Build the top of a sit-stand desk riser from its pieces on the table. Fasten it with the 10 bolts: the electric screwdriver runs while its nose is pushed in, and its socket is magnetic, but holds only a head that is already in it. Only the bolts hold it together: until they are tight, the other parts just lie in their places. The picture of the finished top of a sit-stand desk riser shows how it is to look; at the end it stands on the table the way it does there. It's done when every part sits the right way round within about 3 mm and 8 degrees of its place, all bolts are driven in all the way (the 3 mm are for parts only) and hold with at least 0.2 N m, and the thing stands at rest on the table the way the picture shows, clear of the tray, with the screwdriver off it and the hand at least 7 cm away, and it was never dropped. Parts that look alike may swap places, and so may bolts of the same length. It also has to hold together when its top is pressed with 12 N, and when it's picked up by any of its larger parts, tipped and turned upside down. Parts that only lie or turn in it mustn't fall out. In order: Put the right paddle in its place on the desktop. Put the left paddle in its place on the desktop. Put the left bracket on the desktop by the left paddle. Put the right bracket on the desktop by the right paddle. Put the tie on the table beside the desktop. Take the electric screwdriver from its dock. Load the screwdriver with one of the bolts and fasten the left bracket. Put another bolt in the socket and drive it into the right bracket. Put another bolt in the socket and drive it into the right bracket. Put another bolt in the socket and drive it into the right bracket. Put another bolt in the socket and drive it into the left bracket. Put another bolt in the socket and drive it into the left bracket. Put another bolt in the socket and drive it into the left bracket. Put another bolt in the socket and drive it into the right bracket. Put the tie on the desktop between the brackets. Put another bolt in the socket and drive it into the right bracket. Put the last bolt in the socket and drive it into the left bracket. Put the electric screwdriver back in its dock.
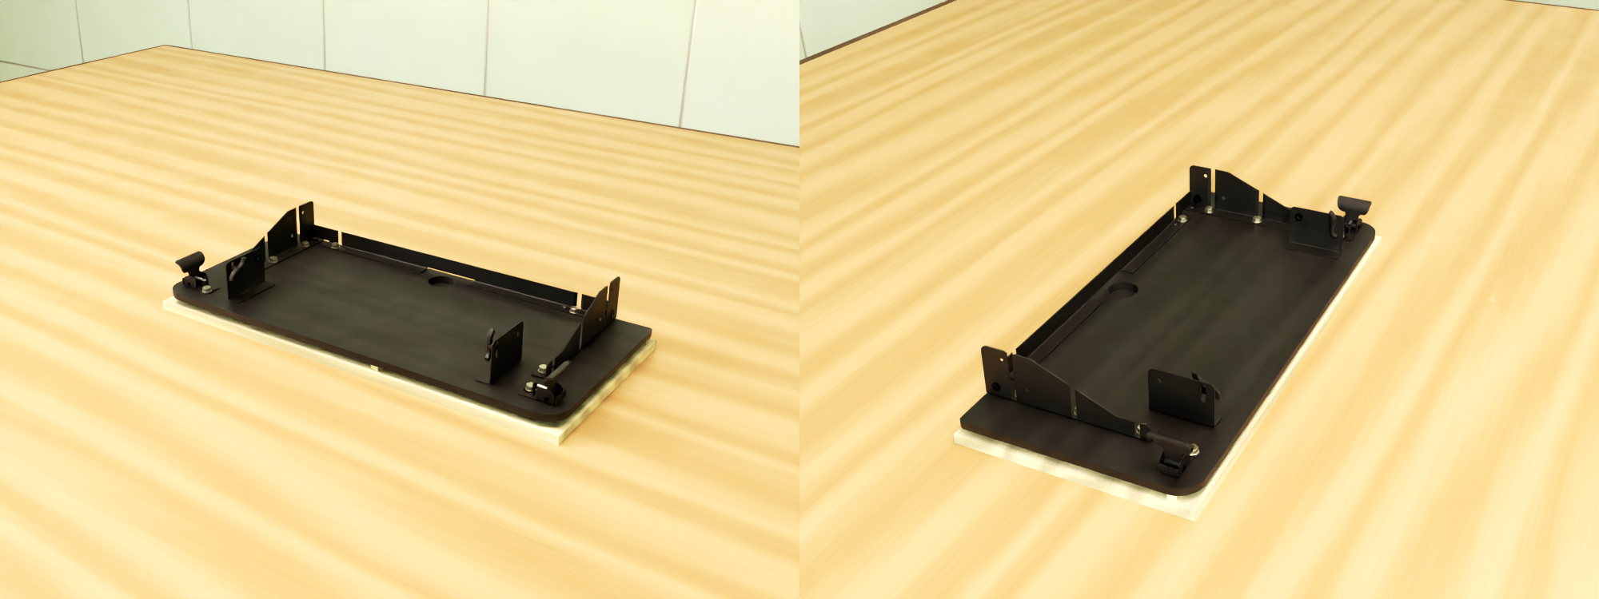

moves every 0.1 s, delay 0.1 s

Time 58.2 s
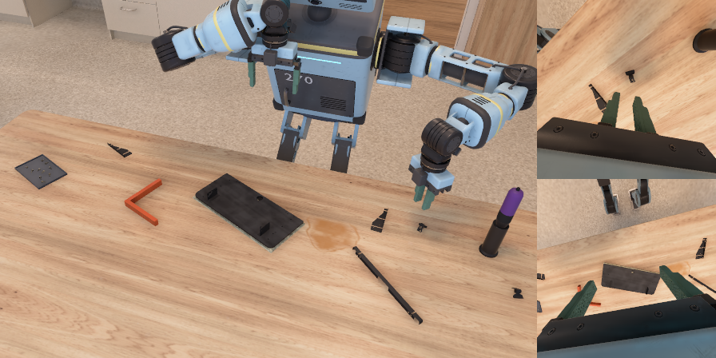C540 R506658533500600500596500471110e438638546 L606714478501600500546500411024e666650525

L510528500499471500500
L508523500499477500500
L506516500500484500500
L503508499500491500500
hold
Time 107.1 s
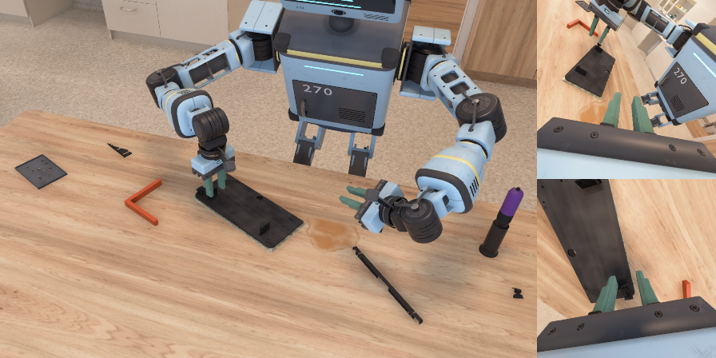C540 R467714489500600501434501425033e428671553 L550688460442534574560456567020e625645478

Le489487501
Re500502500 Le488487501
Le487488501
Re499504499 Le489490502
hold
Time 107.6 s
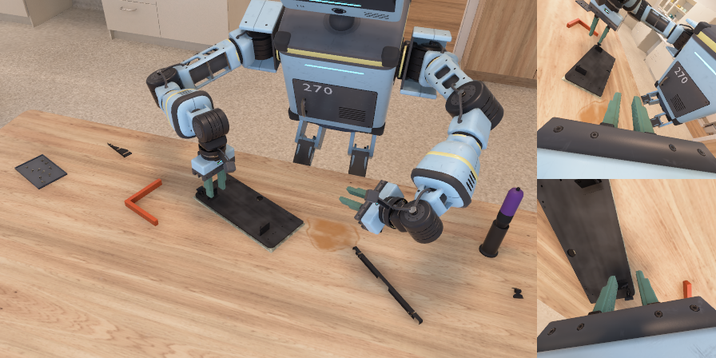C540 R467714489500600502434501425033e428671554 L550689460442534574560456567020e619638479

hold
hold
hold
hold
hold
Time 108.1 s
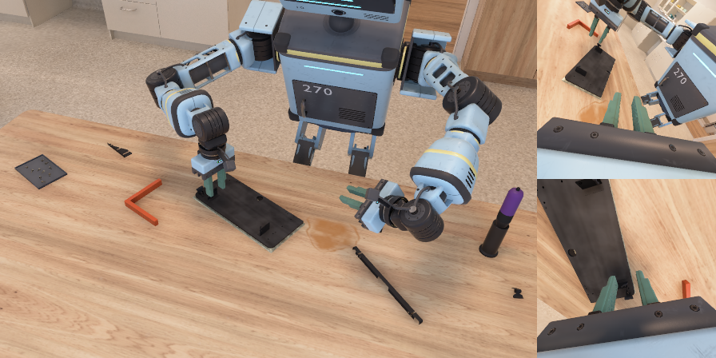C540 R467713489500600501434501425033e428671553 L550688460442534574560456567020e617636479

hold
L504501499498501500500
L512502496495502500500
L523503492490503501500e520499501
L534506488485504501500e532502502
L542509486482506501500e536503503
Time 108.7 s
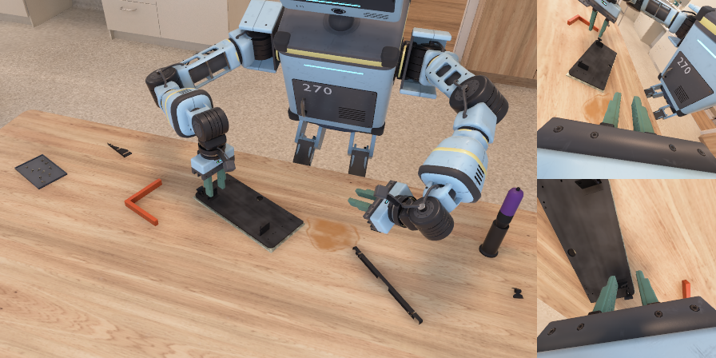C540 R467713489500600501434501425033e428670553 L557689457444542572563465569020e621636480

Re500501500 L545512486480508500500e535506504
L545511484480508501504e534505506
Re500504499 L545518487481509499500e532512506
L545512484480509499500
L546517487482510498500
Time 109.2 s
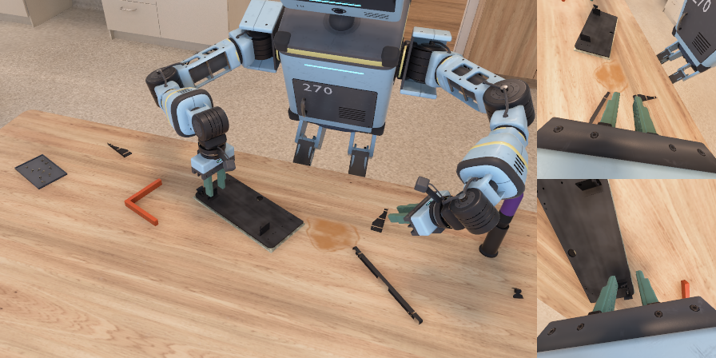C540 R467714489500600501434501425033e428670553 L582696449454567559573491567024e640639482

L545513486482511499500
L545516486483511498500e524507509
L545516485483512497503
L545517485483512496500
L544517485484512496497
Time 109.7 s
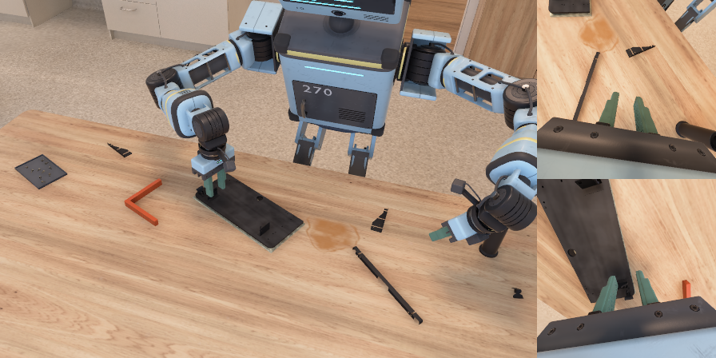C540 R467713489500600501434501425033e428671553 L607705441468585542586508550027e653641487

L544518485485513496500
L544518484485513495500
L544519482485513495500
L543519483486513494500
L543519485487513493500
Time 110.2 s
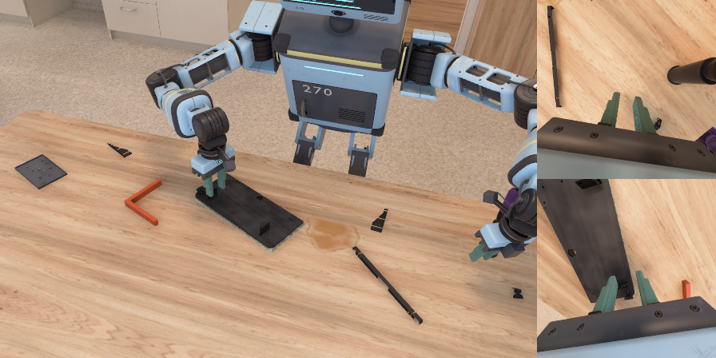C540 R467713489500600501434501425033e428671553 L631715432484596522596511524024e662643492

L543519486487513493500
L542520487488513493500
L536518489490511493500
L526514491492508495500
L516509494495505497500
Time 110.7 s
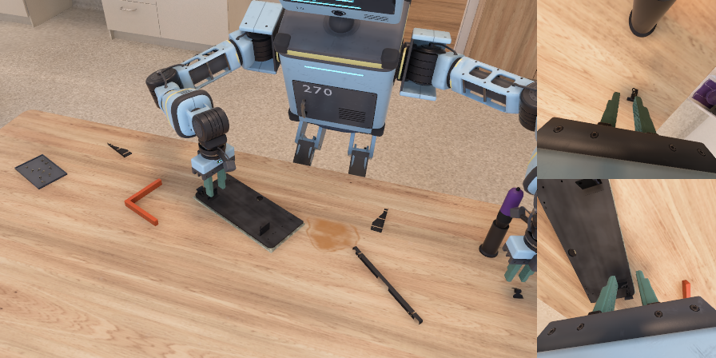C540 R467713489500600501434501425033e428671553 L653725426499600503600501500024e668647496

L507504498
hold
L499500500500500500500
hold
hold
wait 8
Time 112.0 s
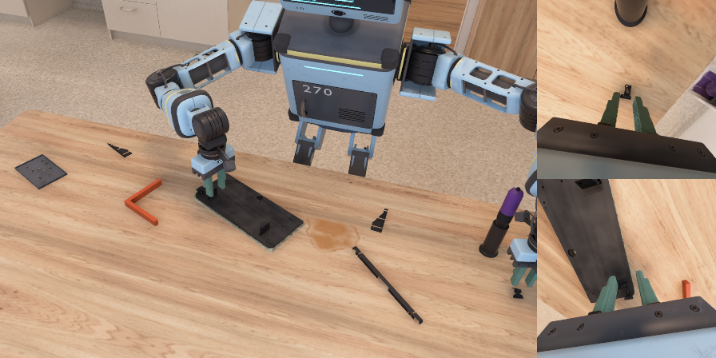C540 R467713489500600501434501425033e428671553 L656726425501600500600499497024e669648497

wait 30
L500502500
L500507499
L500511498
L500511499
L500509499
L500507500
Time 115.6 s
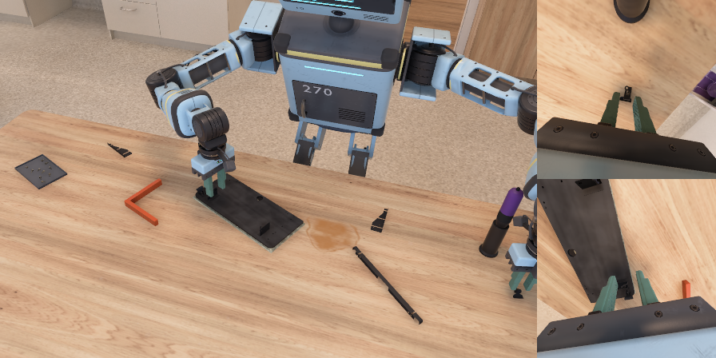C540 R467713489500600501434501425033e428671553 L656730424501600500600499497024e668649496

L500505500
L500503500
L500502500
L500502500
hold
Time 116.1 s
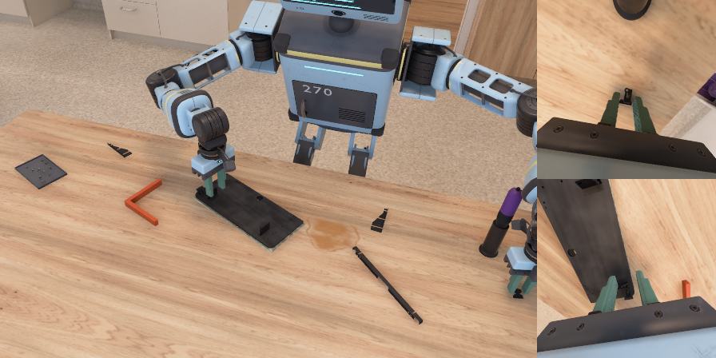C540 R467713489500600501434501425033e428671553 L656733424501600500600499497024e668651495

L500501500
L500501500500500500489
hold
hold
hold
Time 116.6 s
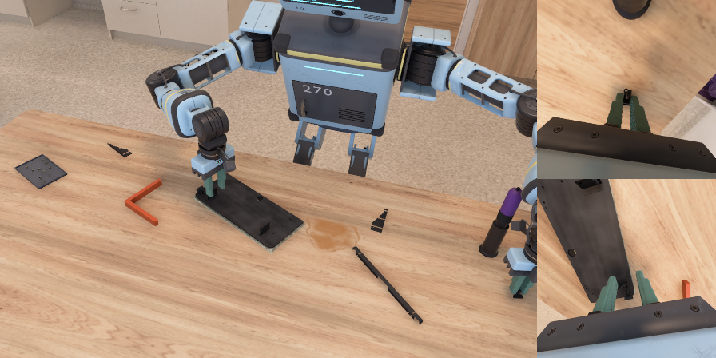C540 R467713489500600501434501425033e428671553 L656733424501600500600499497013e667651495

L500500500500500500487
hold
hold
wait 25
Le497494498
Le494490496
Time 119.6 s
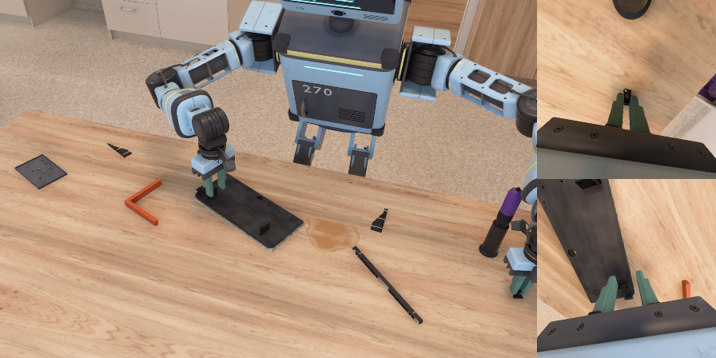C540 R467713489500600501434501425033e428671553 L656733424501600500600499497011e667651495

Re500500500 L500500500e494490496
Le494491496
Re500502500 Le494491497
hold
hold
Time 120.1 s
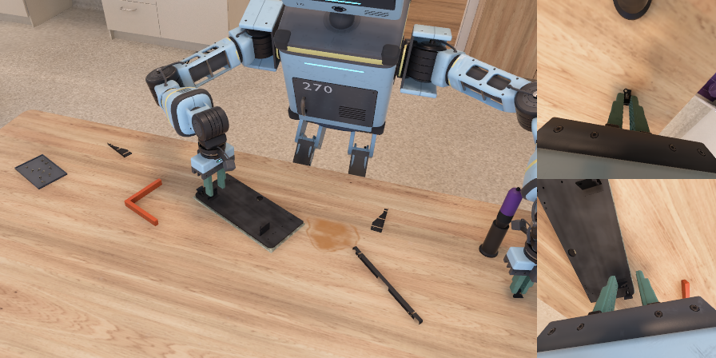C540 R467713489500600501434500425033e428670554 L656733424501600500600499497011e664645493

hold
hold
hold
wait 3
R502500500500500499500 L500498500
R511498499500498495500 L499490501
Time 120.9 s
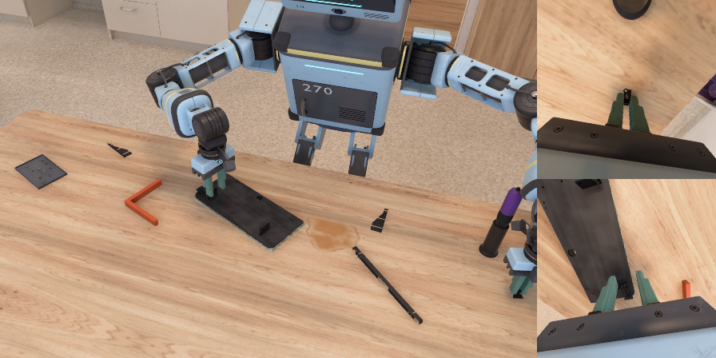C540 R467713489500600501434501425033e428671553 L656733424501600500600499497011e664645493

R523495499501497490500 L496481503501501501500
R537493498501495484500 L488472508501505504500e515496512
R546491496501493479500e509510491 L480466512501508507500e522502517
R551489495501492477500 L476464515501509509500e520503517
R552487493499493476500e513511490 L472464514501510511500
